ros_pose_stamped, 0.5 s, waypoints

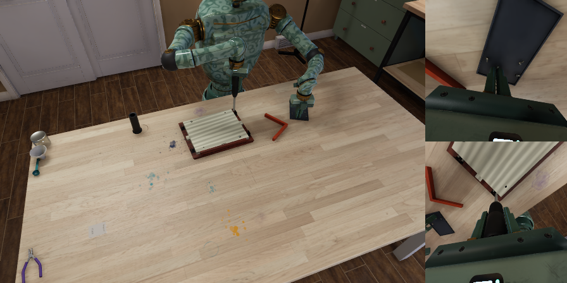R 442 -120 188, 0 0 -100, -50 -87 0, 33. L 572 188 17, 0 0 -100, 34 94 0, 4. Base. Camera 1466 -570 1030, -64 20 -74, 32 95 -1
right_pose: {position: {x: 0.4418, y: -0.1195, z: 0.1880}, orientation: {x: -0.966, y: 0.260, z: 0.001, w: 0.002}}
right_gripper: {position: 0.0329}
left_pose: {position: {x: 0.5722, y: 0.1880, z: 0.0169}, orientation: {x: 0.172, y: 0.985, z: 0.001, w: 0.001}}
left_gripper: {position: 0.0041}
base: {forward: 0.0000, left: 0.0000, turn_left: 0.000}

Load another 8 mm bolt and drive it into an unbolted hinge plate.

right_pose: {position: {x: 0.4422, y: -0.1201, z: 0.2084}, orientation: {x: -0.966, y: 0.260, z: 0.001, w: 0.001}}
right_gripper: {position: 0.0000}
left_pose: {position: {x: 0.5697, y: 0.1884, z: 0.0137}, orientation: {x: 0.172, y: 0.985, z: 0.000, w: 0.001}}
left_gripper: {position: 0.0136}
base: {forward: -0.0001, left: 0.0000, turn_left: 0.000}
